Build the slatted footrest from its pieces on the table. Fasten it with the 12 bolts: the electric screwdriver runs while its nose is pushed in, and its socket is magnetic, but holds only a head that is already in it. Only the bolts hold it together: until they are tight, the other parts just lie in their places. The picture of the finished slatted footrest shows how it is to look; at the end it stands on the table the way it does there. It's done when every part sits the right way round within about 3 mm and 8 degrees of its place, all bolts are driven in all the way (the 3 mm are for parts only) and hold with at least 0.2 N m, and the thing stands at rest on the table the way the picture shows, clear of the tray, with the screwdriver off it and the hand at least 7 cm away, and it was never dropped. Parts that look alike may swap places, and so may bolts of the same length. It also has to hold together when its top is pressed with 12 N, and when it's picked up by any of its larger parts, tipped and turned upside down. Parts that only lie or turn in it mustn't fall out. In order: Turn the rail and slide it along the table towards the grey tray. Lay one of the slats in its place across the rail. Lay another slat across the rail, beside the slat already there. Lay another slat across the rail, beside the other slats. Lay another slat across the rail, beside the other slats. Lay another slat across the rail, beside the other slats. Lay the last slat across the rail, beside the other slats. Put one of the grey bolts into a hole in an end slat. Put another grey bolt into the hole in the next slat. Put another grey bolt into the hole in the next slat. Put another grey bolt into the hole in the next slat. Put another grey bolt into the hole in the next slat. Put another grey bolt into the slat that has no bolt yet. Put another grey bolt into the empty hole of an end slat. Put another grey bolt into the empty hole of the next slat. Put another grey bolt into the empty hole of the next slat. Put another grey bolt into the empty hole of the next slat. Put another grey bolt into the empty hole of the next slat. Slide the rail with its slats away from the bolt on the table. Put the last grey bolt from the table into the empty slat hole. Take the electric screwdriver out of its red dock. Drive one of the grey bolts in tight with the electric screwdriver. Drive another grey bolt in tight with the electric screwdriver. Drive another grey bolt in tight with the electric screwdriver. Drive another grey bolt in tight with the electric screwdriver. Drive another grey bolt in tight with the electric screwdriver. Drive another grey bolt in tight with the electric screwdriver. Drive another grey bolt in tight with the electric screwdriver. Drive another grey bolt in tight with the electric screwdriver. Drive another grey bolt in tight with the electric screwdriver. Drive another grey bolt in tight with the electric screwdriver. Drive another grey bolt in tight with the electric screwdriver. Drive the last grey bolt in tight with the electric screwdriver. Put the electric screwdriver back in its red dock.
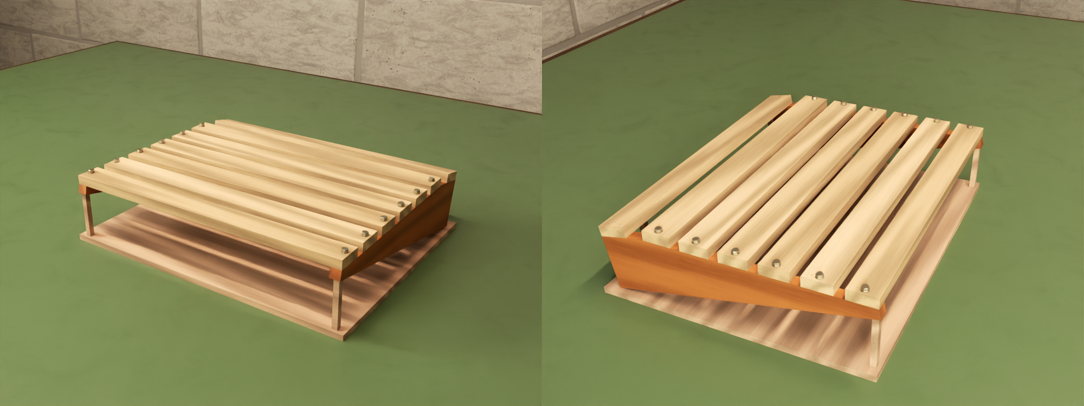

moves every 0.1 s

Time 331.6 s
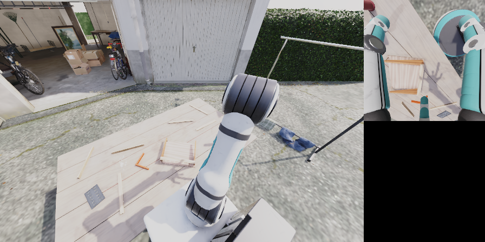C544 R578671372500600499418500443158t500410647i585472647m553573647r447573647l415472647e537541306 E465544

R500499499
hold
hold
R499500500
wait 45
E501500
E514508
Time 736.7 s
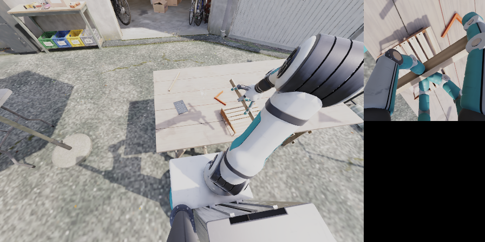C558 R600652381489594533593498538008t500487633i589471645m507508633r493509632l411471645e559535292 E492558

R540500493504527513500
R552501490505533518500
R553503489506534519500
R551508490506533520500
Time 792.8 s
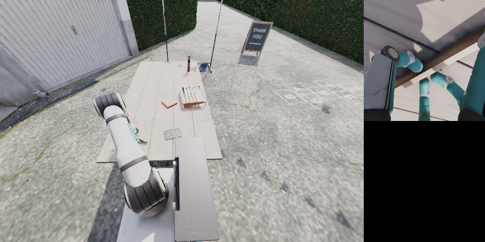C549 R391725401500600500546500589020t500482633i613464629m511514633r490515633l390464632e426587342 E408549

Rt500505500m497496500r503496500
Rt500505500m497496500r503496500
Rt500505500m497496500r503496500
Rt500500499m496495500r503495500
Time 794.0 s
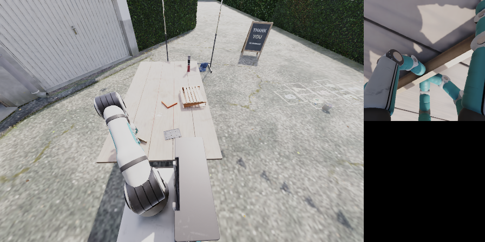C549 R391725401500600500546500589007t500489632i603467637m506510633r494510632l399467639e426586342 E408549

Ri493502504l506502504
Ri493502504l504501502
R501498499i493502504l501500500
R501497499i494502503l501500500
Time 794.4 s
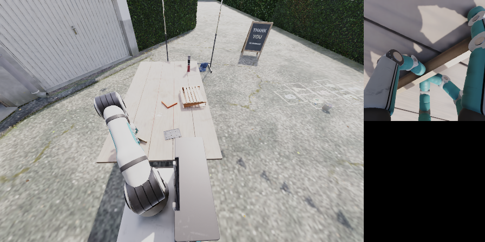C549 R391725401500600500546500589007t500489632i595469642m506510633r494510632l405469642e426586342 E408549

R500494499i495502503l503501501
R500489499i496501502l504501502
R500483499l504501502
R501474499r504491494l504501502
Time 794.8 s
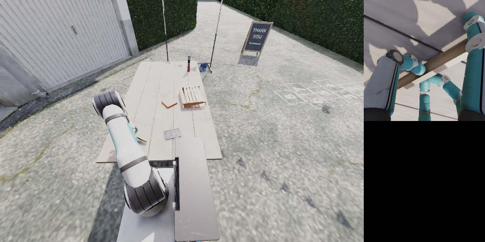C549 R391721400500600500546500589007t500489632i590471645m506510633r494510632l408470644e426584341 E408549

R501465500
R501460500
R501459500t500510492
R501463500
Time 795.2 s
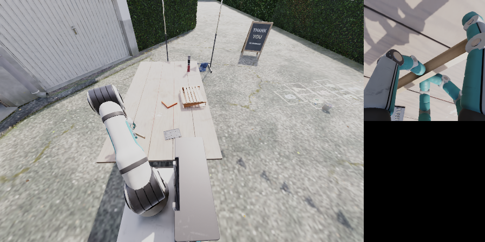C549 R391706401500600500546500589007t500489633i589471645m506510633r494510633l411471645e429573337 E408549

R501471499
R500483499
R500493499r503491493
hold
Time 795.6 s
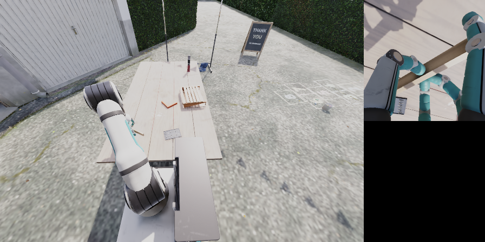C549 R391698401500600500546500589007t500489633i589471645m506510633r494510633l411471645e430569334 E408549

hold
Rm497491492
hold
hold
Rm497490493
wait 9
Rr502491493
Rm498490492
hold
Rm498490493
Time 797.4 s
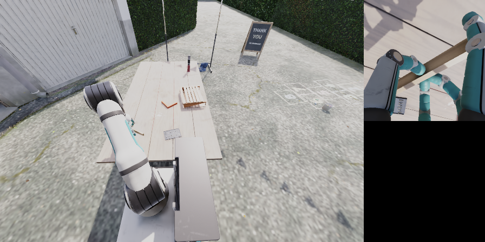C549 R391698401500600500546500589007t500489633i589471645m507510633r494510632l411471645e430569334 E408549

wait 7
Rr502490494
hold
Rm499489493
R501495499
R501490499
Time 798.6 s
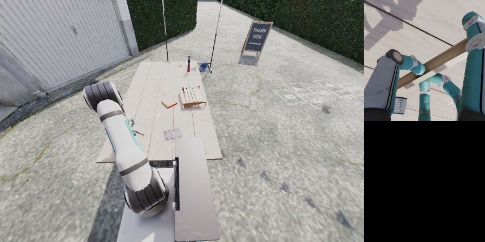C549 R391698401500600500546500589007t500488633i589471645m507510633r494510633l411471645e430569334 E408549

R501486498
R502485498
R501486499r501490494
R501488500
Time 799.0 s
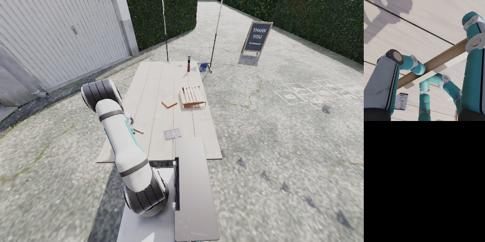C549 R391692401500600500546500589007t500488633i589471645m507509633r494510633l411471645e432566332 E408549

R500492500
hold
hold
hold
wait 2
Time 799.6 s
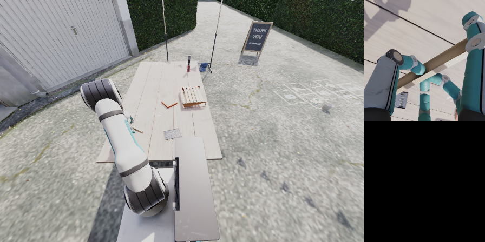C549 R391690401500600500546500589007t500488633i589471645m507509633r494510633l411471645e432565332 E408549

B499500500
B494500500
B488500500
B481500500
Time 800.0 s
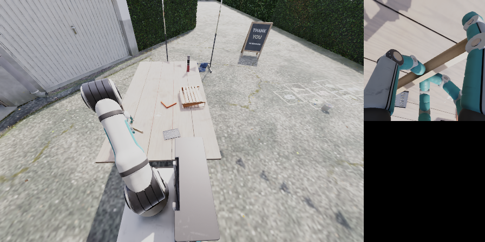C549 R391690401500600500546500589007t500488633i589471645m507509633r494510633l411471645e432565331 E408549

B475500500
B468500501
B462500501
Rr500490494 B457500501
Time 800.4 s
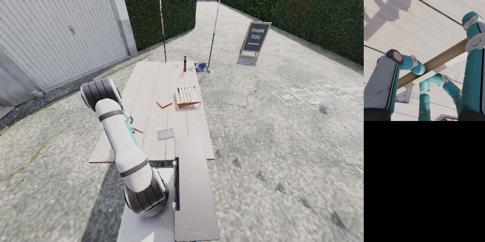C549 R391690401500600500546500589007t500488633i589471645m507509633r494510633l411471645e430565331 E408549

B452500500
Rm499489493 B447500500
B443500501
B439500501
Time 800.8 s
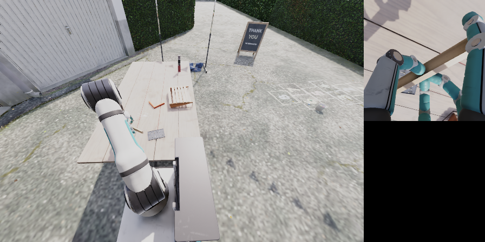C549 R391690401500600500546500589007t500488633i589471645m507509633r494510633l411471645e432565331 E408549

B435500501
B432500501
Rm500489493 B429500501
B427500501
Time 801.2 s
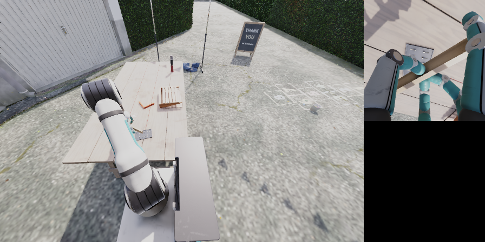C549 R391690401500600500546500589007t500488633i589471645m507509633r493509633l411471645e428565331 E408549

B426500501
B425499501
B425499501
B425500501
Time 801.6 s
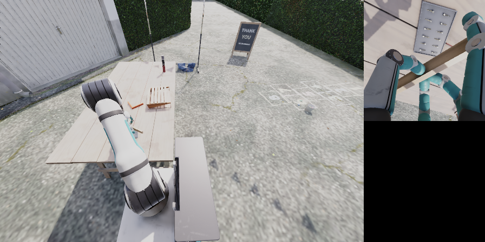C549 R391690401500600500546500589007t500488633i589471645m507509633r493509633l411471645e428565331 E408549

B426500501
R501498498 B428500501
B430500501
B432500501
